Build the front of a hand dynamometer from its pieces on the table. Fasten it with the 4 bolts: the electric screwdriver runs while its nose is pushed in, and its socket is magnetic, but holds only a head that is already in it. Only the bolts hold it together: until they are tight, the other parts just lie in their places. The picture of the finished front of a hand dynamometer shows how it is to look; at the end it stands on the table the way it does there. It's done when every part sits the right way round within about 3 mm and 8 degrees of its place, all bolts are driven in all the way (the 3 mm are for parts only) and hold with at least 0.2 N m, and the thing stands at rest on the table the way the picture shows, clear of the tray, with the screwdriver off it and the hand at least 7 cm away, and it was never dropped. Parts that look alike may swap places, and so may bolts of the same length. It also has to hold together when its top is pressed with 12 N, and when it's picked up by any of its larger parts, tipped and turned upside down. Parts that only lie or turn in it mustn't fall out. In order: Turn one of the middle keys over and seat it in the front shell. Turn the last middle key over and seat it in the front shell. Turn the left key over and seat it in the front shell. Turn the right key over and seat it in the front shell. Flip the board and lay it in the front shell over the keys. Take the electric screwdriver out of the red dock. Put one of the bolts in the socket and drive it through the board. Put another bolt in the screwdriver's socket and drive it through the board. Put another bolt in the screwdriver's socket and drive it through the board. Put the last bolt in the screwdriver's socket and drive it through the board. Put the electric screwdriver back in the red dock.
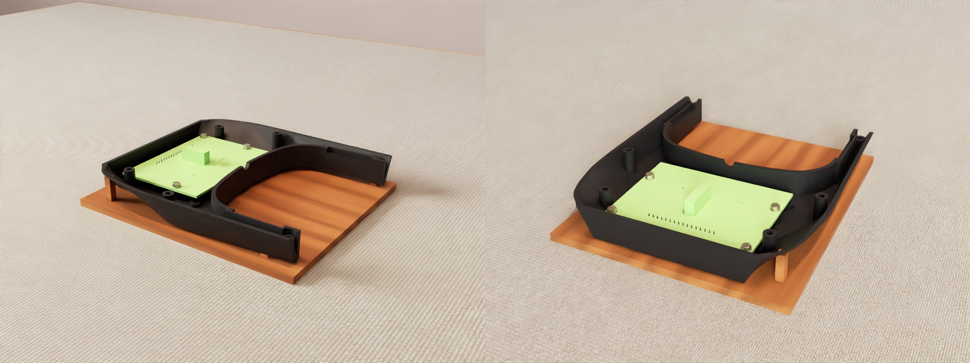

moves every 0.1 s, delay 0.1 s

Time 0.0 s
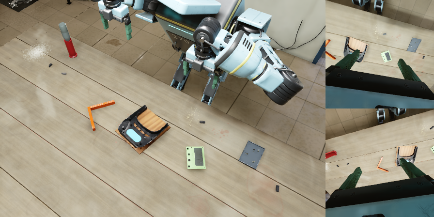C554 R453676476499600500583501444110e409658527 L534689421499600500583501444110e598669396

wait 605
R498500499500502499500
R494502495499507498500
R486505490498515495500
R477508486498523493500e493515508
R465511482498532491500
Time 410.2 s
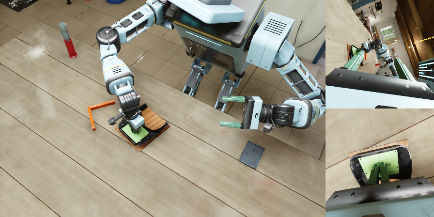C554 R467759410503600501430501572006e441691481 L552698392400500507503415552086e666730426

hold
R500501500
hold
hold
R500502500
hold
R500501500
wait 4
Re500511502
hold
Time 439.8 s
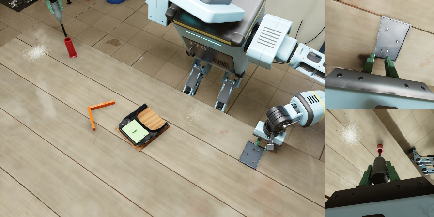C554 R370695542500600499590501545037e439648575 L605759389500600500415500553029e676689416

hold
L500500500500500501496
hold
L501499500500500500496
hold
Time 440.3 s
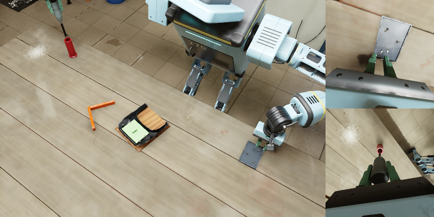C554 R370695542500600499590501545037e439648575 L605760389499600500415499552021e676690416

L500500500
hold
hold
hold
L500500500500500500503
hold
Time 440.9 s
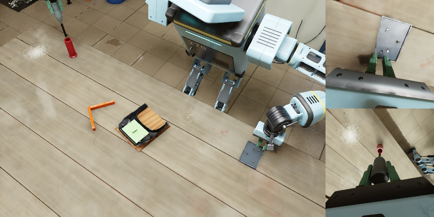C554 R370695542500600499590501545037e439648575 L605760389500600500415500553017e676690416

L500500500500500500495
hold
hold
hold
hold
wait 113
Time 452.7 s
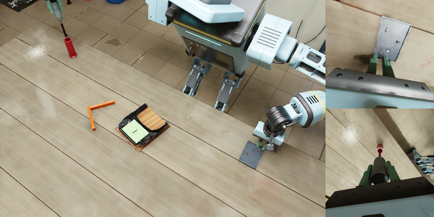C554 R370695542500600499590501545037e439648575 L605760389500600500415500553015e676690416

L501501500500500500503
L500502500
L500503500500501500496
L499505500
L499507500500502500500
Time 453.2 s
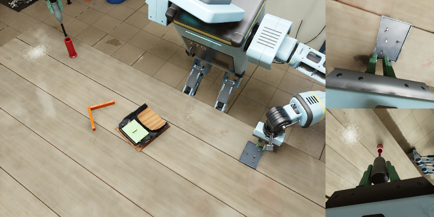C554 R370695542500600499590501545037e439648575 L605761389500600500415500553014e675689416

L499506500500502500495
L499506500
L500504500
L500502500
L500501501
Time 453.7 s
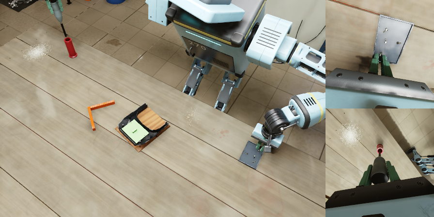C554 R370695542500600499590501545037e439648575 L604764389500600500416500555009e674687414

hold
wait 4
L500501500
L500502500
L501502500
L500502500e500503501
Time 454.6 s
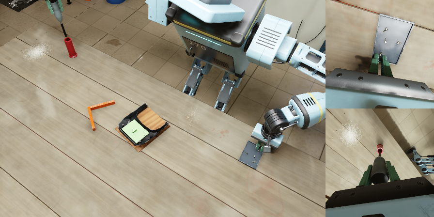C554 R370695542500600499590501545037e439648575 L604764389500600500416500555009e674686413

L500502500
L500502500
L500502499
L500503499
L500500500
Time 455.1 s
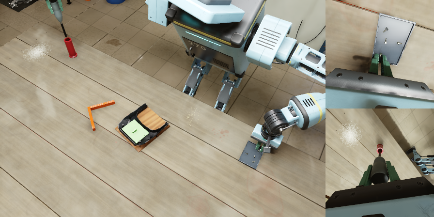C554 R370695542500600499589501545037e439649575 L604765389500600500416500555009e674687413

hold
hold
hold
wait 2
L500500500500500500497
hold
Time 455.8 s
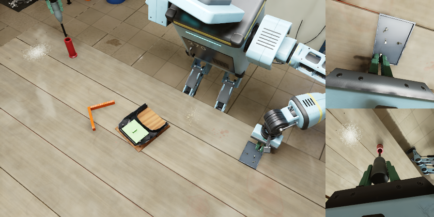C554 R370695542500600499590501545037e439649575 L604765389500600500416500555009e674687413

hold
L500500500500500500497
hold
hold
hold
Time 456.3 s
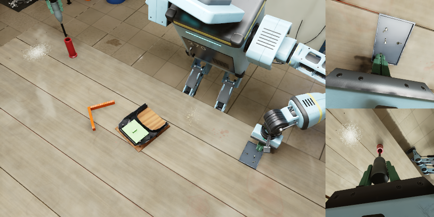C554 R370695542500600499590501545037e439649575 L604765389500600500416500555001e674686413

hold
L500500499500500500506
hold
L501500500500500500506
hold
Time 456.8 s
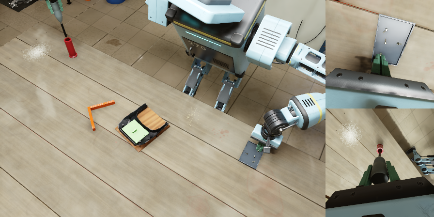C554 R370695542500600499590501545037e439649575 L604765389500600500416500555002e673686413

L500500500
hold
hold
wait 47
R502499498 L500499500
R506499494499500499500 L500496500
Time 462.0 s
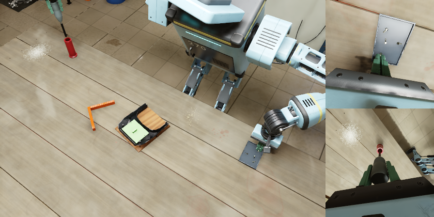C554 R370695542500600499590501545037e439649575 L604765389500600500416500555002e674686413

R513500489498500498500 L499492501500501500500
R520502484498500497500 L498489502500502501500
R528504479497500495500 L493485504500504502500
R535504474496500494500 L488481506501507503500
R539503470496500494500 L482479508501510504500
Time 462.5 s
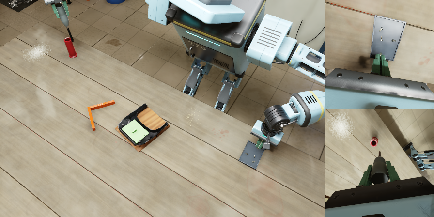C554 R380696534505600495589497545037e441648577 L602759390498600500419498559002e675688415

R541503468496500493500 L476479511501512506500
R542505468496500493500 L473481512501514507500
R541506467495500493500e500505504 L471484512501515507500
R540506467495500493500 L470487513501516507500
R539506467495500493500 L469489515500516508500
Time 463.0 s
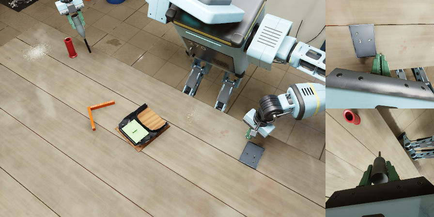C554 R402699516517598487589490545037e444648581 L588749396488599504437489577002e670678409

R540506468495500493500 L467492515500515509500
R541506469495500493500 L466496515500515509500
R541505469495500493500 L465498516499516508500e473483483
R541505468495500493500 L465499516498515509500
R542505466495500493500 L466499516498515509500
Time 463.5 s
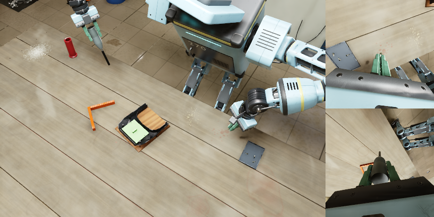C554 R424703499529594479587483546037e442650580 L569746405475597508464483592002e657665400

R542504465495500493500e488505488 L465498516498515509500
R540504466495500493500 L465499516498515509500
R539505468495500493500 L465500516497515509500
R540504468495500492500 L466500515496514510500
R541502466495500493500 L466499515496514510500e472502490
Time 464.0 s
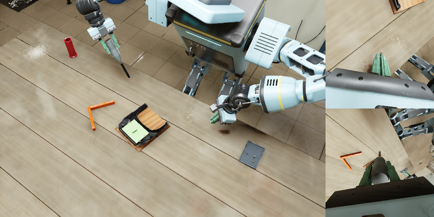C554 R446706482540588472585477548037e437650573 L550745414463592512494485599002e639658392

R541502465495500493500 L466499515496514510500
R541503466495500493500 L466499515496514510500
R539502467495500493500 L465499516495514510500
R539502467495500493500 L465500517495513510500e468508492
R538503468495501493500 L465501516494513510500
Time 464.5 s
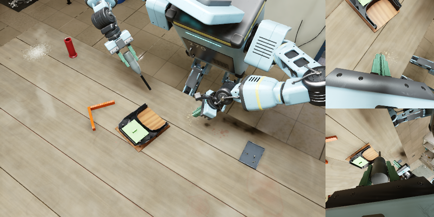C554 R468708464550580466581470550037e435643557 L532745423451586516523495597002e621658387

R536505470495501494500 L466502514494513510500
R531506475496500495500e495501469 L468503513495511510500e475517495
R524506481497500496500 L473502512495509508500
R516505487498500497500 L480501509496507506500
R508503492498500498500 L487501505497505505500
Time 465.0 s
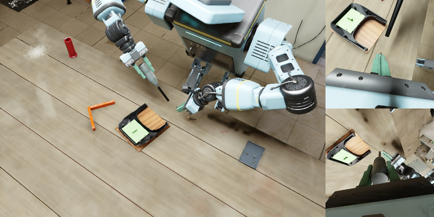C554 R485712451557573462579466552037e433640539 L515746430442579519542509590002e606665384

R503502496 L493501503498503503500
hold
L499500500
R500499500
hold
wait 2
